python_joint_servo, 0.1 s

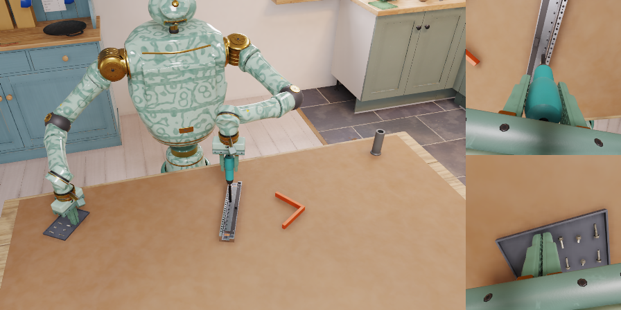R joints 7 51 -9 92 83 -103 -13, 377 -469 15, 0 0 -100, 79 -62 0, 2. L joints 75 30 -77 105 114 -120 94, 442 106 186, 0 0 -100, -34 -94 0, 37. Torso joints 344. Base. Camera 1577 -175 1108, -78 20 -60, 26 97 -1
right.servo_j([0.119, 0.898, -0.151, 1.610, 1.449, -1.791, -0.219])
right.gripper.move(0.002)
left.servo_j([1.316, 0.519, -1.338, 1.839, 1.992, -2.089, 1.632])
left.gripper.move(0.037)
torso.move(0.344)
base.move(0.000, 0.000, 0.000)

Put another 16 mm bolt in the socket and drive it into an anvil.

right.servo_j([0.121, 0.896, -0.152, 1.606, 1.447, -1.790, -0.222])
right.gripper.move(0.003)
left.servo_j([1.305, 0.519, -1.337, 1.837, 1.981, -2.084, 1.619])
left.gripper.move(0.027)
